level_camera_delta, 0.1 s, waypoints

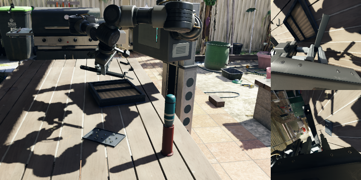R -165 323 1163, -14 42 -90, 11 91 41, 30. L -133 322 1137, -14 85 50, -39 42 -82, 14. Base. Camera 543, 1 34 94, 100 -2 0

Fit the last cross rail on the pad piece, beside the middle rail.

R500500500500500500470 L500499499499499499487 B500500500
